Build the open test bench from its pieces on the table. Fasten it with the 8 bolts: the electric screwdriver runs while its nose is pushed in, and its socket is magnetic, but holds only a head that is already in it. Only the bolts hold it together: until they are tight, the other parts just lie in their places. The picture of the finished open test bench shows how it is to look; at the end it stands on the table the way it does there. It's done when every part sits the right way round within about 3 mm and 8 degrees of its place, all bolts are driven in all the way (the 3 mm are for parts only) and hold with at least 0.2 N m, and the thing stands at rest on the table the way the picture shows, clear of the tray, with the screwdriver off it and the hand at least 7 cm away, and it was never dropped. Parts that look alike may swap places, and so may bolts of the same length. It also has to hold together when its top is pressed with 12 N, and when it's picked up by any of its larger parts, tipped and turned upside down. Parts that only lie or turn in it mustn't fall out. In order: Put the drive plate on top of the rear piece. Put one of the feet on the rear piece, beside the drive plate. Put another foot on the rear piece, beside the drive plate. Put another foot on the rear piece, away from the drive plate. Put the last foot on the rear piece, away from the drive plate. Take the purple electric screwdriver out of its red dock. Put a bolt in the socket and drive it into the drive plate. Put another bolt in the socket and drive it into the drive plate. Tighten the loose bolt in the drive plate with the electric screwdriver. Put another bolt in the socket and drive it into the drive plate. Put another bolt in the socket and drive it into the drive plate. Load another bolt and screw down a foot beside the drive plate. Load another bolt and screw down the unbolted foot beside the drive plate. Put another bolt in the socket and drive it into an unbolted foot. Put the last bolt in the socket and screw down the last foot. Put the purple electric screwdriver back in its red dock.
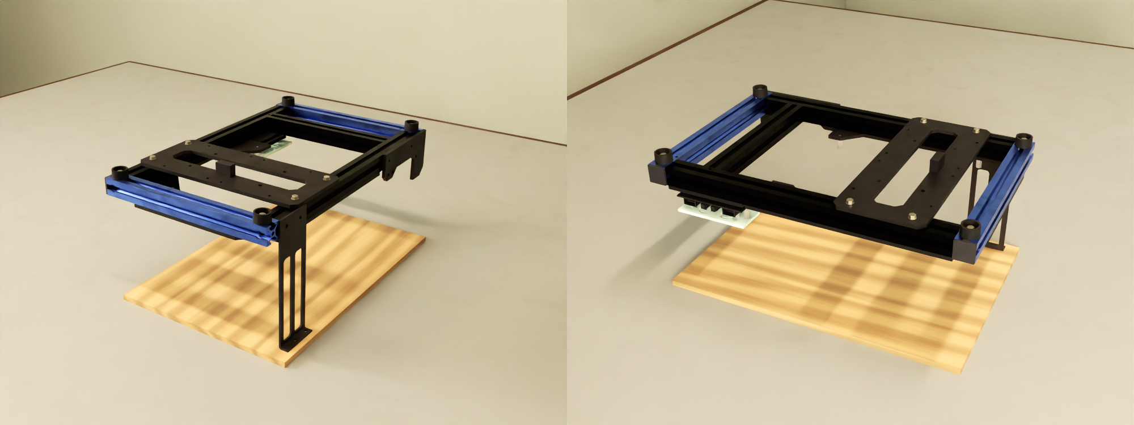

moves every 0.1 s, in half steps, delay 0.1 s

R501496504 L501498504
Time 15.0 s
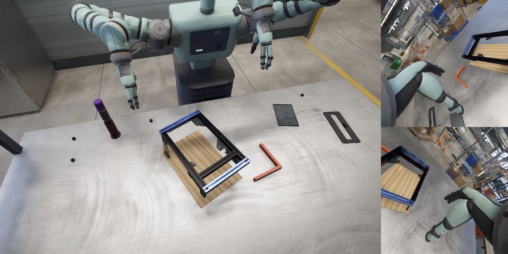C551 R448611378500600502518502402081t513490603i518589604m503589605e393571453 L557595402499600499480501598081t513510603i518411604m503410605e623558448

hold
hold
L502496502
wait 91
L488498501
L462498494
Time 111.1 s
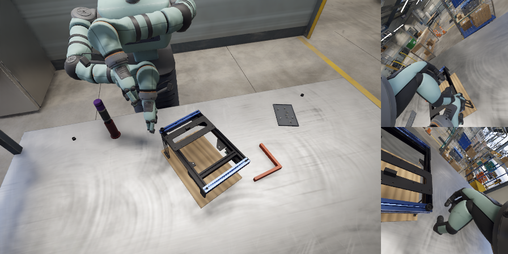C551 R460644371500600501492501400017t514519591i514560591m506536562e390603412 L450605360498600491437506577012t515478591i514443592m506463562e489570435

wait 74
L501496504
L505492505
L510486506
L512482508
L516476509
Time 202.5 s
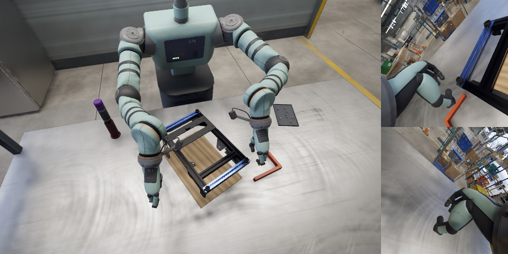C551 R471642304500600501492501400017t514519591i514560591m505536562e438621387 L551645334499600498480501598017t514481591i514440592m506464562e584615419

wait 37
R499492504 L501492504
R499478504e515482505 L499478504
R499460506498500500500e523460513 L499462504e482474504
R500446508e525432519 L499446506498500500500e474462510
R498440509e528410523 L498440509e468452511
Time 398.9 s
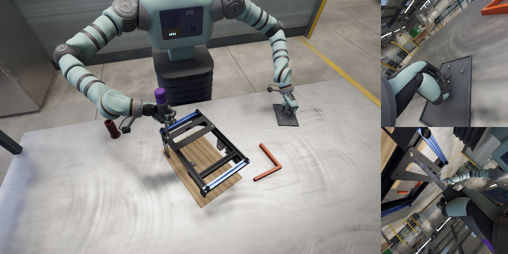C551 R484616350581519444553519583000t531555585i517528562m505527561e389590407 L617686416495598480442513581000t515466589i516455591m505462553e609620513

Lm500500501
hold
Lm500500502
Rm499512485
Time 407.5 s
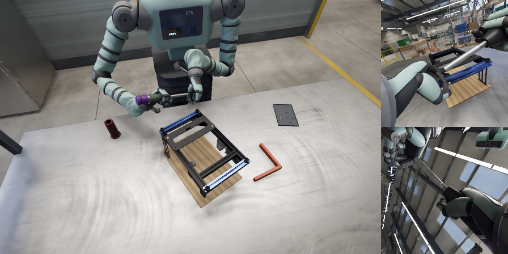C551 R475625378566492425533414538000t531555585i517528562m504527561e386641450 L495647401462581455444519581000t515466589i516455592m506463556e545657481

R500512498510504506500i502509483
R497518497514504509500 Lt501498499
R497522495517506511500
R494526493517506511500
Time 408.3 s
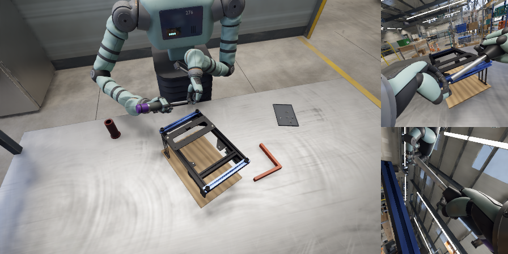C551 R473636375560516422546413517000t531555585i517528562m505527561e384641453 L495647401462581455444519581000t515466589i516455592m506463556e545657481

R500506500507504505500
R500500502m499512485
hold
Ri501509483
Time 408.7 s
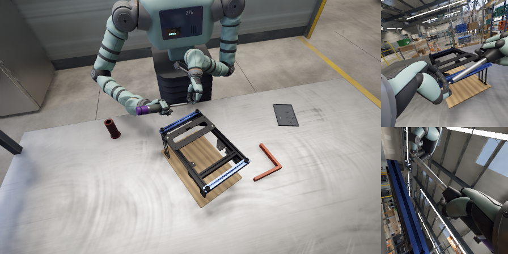C551 R472639374558520421548413513000t531555585i516528562m504527561e385641454 L495647401462581455444519581000t515466589i516455592m506463556e545657481

hold
hold
Lt500498499
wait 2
Rm501512485
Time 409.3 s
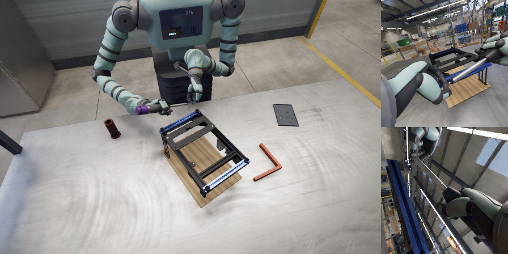C551 R472639374558520421548413513000t531555585i516528562m504527561e384641454 L495647401462581455444519581000t515466589i516455592m506463556e545657481

hold
Ri502509483
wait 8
Rm500512485
R505496505
R508498506
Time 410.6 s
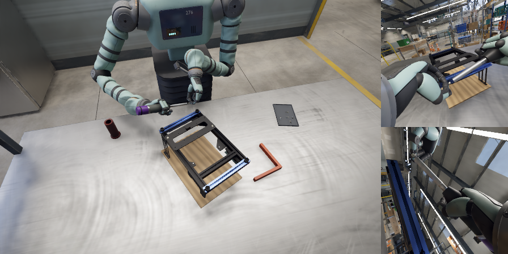C551 R472639374558520421548413513000t531555585i516528562m505527561e384641454 L495647401462581455444519581000t515466589i516455592m506463556e545657481

R508498506
R506498507m499512485
R505498505
hold
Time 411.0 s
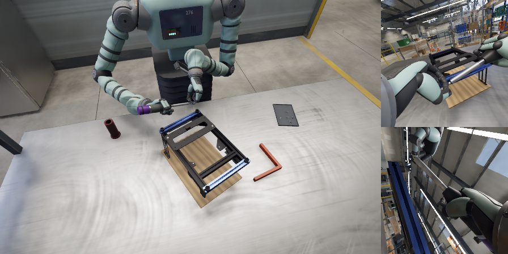C551 R474639375558520421548413513000t531555585i516528562m505527561e385642455 L496647401462581455444519581000t515466589i516455592m506463556e545657481

R503496503
hold
R503496503
R503494503500498500500
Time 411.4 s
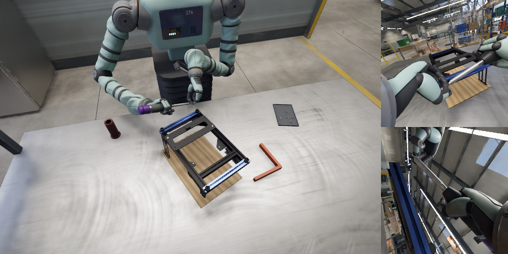C551 R474639375558520421548413513000t531555585i516528562m504527561e386642455 L495647401462581455444519581000t515466589i516455592m506463556e545657481

R503492503493496495500m501512485
R503490503484494493500
R505490503482492492500
R505490503486494493500
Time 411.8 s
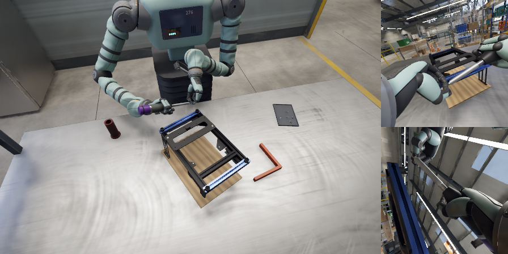C551 R475638375561511422543412521000t531555585i516528562m505527561e386642453 L495647401462581455444519581000t515465589i516455592m506463556e545657481

R502498502505502503500i503509483
R498504500521508514500
R497506505526510517500
R497504505526510517500i502509483
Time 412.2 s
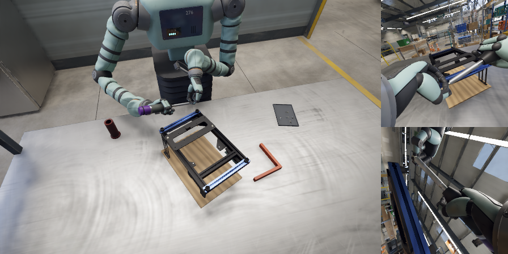C551 R475639375559518421547413515000t531555585i517528562m505527561e386642454 L495647401462581455444519581000t515465589i516455592m506463556e545657481

R499504504524510515500
R499502504517508511500
R501498504505502503500m499512485
R502492502495498497500
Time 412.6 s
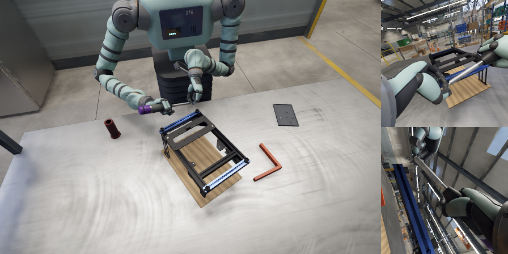C551 R474641376552534422554416499000t531555585i517528562m505527561e386643458 L496647401462581455444519581000t515465589i516455592m506463556e545657481

R504490501486494493500
R505490503481492490500
R505490503481492490500
R505488503479492488500
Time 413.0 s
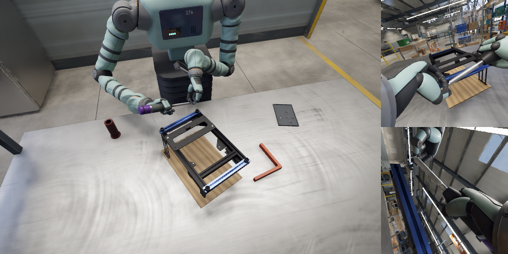C551 R474639376558522421548413511000t531555585i517528562m504527561e385642456 L495647401462581455444519581000t515465589i516455592m506463556e545657481

R505488503479492488500
R504490501486494491500
R500494500498500500500
R494498499510504508500i501509483
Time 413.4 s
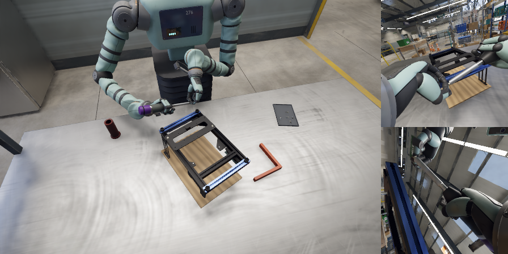C551 R475638375563508422541412524000t531555585i517528562m504527561e387642452 L496647401462581455444519581000t515465589i516455592m506463556e545657481

R489500498517506511500
R489498498517506511500m501512485
R491494498510504506500
R494492499
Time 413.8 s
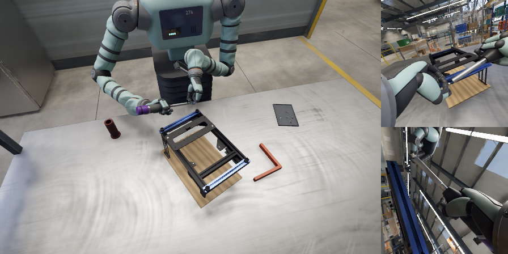C551 R473638374559519421547413514000t531555585i516528562m504527561e385641454 L495647401462581455444519581000t515465589i516455592m506463556e545657481

R498484500i502509483
R501474504
R502466510500500502500
R505462513
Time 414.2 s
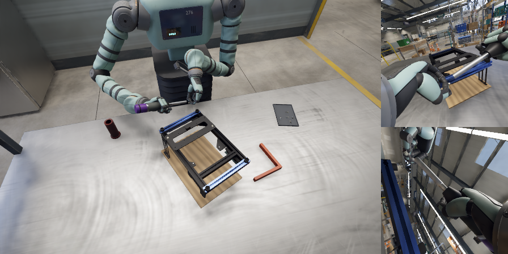C551 R472636374558520421548413513000t531555585i516528562m505527561e384641454 L495647401462581455444519581000t515465589i516455592m506463556e545657481

R507466511
R506474507
hold
hold
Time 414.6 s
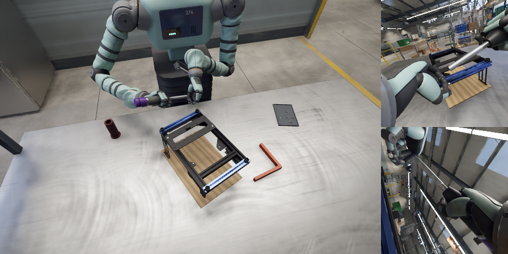C551 R473629376558520421548413513000t531555585i516528562m505527561e383640455 L495647401462581455444519581000t515465589i516455592m506463556e545657481

R501496504m500512485
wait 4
Rm499512485
hold
hold
hold
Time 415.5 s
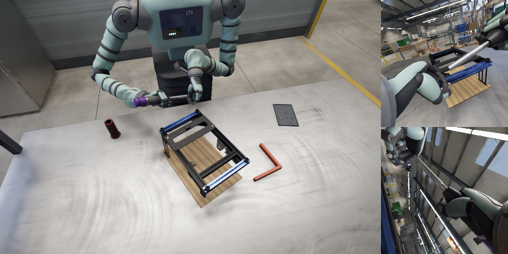C551 R473629376558520421548413513000t531555585i516528562m504527561e383640455 L495647401462581455444519581000t515465589i516455592m506463556e545657481

Lt501499500
hold
hold
Rm501512485
hold
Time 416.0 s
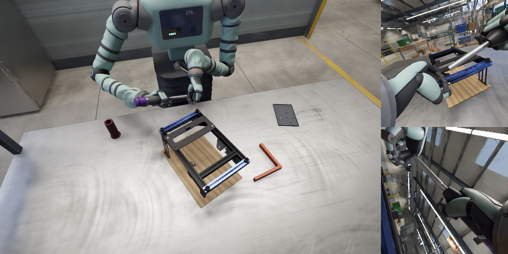C551 R473629376558520421548413513000t531555585i516528562m504527561e383640455 L495647401462581455444519581000t515466589i516455592m506463556e545657481

Li501503498
hold
hold
hold
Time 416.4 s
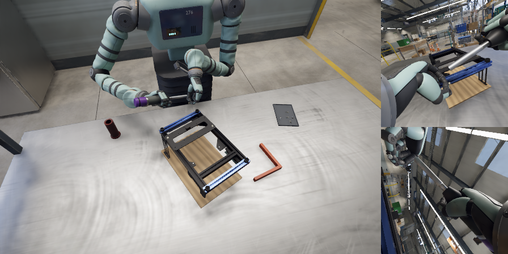C551 R473629376558520421548413513000t531555585i516528562m505527561e383640455 L495647401462581455444519581000t516466589i516455592m506463556e545657481

hold
hold
Lt500498499
Li500502499
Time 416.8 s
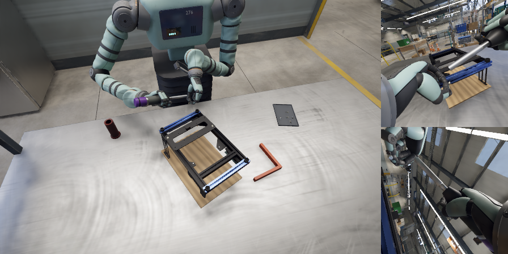C551 R473629376558520421548413513000t531555585i516528562m505527561e383640455 L495647401462581455444519581000t516466590i516455592m506463556e545657481

hold
hold
hold
hold
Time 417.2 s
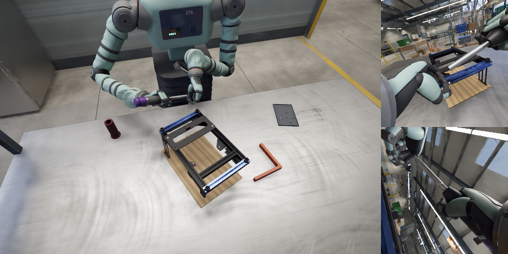C551 R473629376558520421548413513000t531555585i516528562m505527561e383640455 L495647401462581455444519581000t515466590i516455592m506463556e545657481

Rm499513485
hold
hold
hold
hold
hold
Rm501512485
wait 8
R502498502
R502506500
R502516500
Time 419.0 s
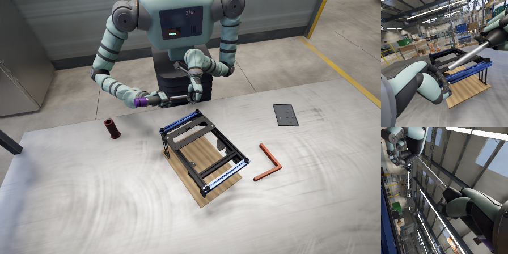C551 R473630376558520421548413513000t531555585i516528562m505527561e383640455 L495647401462581455444519581000t515466590i516455592m506463556e545657481

R504520499500500500500
R503522497
R503522497498500500500m499513485
R502520500
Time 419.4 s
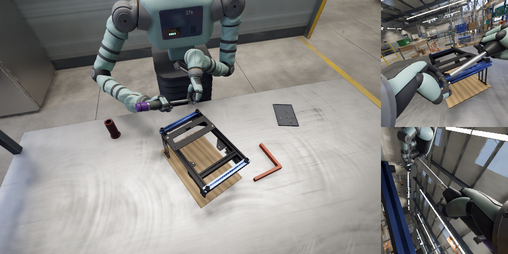C551 R473635375558519421547413514000t531555585i516528562m505527561e384641454 L495647401462581455444519581000t515466590i516455592m506463556e545657481

R502510500
hold
hold
hold
Rm501513485
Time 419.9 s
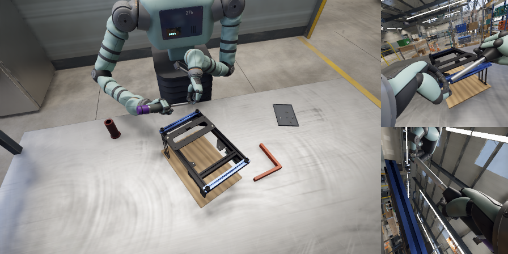C551 R473638374558519421547413514000t531555585i516528562m504527561e385642454 L495647401462581455444519581000t515466590i516455592m506463556e545657481

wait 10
Rm499513485
hold
hold
hold
hold
hold
hold
R505498505m501512485
R508500506
R505500505
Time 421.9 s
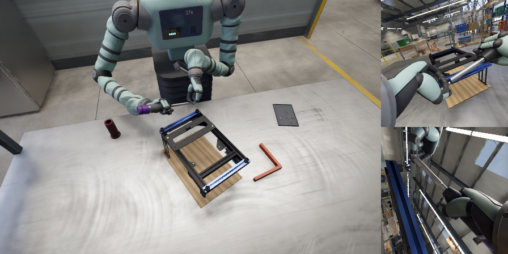C551 R474638374558519421547413514000t531555585i516528562m505527561e385642454 L495647401462581455444519581000t515466590i516455592m506463556e545657481

R505498505
R505498505
R505496505
hold
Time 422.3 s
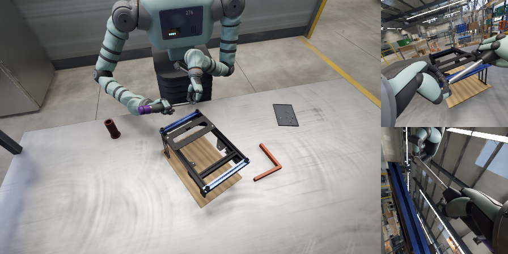C551 R475639375558519421547413514000t531555585i516528562m505527561e386643455 L495647401462581455444519581000t515466590i516455592m506463556e545657481

R503496503
hold
R503496503498498500500
R503492503491496496500
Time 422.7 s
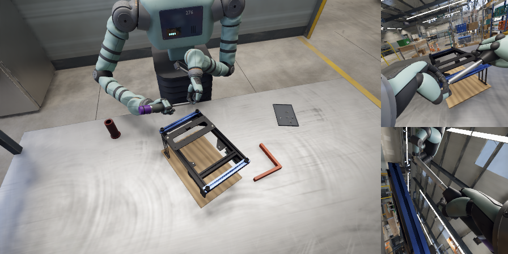C551 R475639375559519421547413515000t531555585i516528562m505527561e386643455 L496647401462581455444519581000t515466589i516455592m506463556e545657481

R505490503486494491500m500513485
R505490503483494489500
R505492503486496493500
R502498502505502503500
